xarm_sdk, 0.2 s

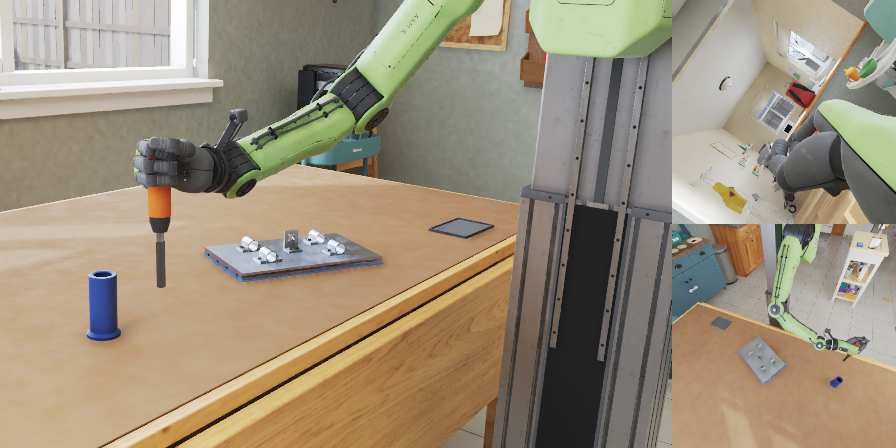R 534 -355 283, 64 76 11, 75 -65 10, 0, tips 35 65 102, 20 40 65, 6 39 65, -10 37 58. Base. Camera 1218 356 466, -80 -54 -25, -57 82 5
arm.set_servo_cartesian([534.3, -354.7, 283.1, 41.5, -81.3, -172.1])
arm.set_gripper_position(0)
arm.move_thumb(34.7, 65.0, 101.8)
arm.move_index(20.1, 40.4, 64.8)
arm.move_middle(5.6, 39.1, 64.6)
arm.move_ring(-9.7, 37.4, 58.2)
base.move(0.0, 0.0, 0.0)

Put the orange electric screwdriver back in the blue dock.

arm.set_servo_cartesian([537.2, -395.5, 285.4, 47.1, -82.6, -178.6])
arm.move_thumb(34.0, 65.1, 102.1)
arm.move_index(22.1, 46.4, 57.8)
arm.move_middle(5.9, 47.2, 59.0)
arm.move_ring(-10.5, 44.6, 54.7)
